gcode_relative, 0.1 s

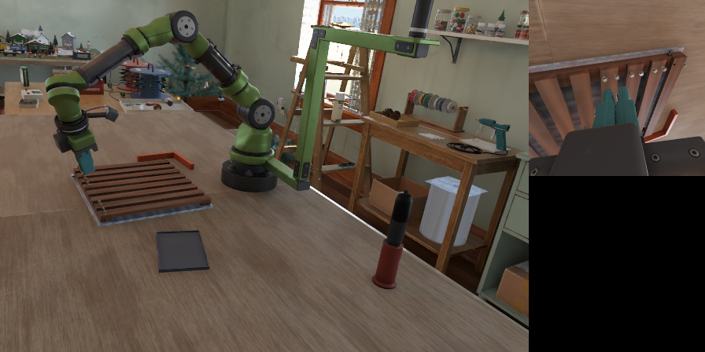R 452 -13 80, -23 -33 -91, 28 -92 27, 6. Camera 584 1042 476, -49 -80 -36, -87 48 11

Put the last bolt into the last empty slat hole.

G91 G1 X5.2 Y-20.3 Z1.0 A1.7 B3.4 C-0.5 S0.1
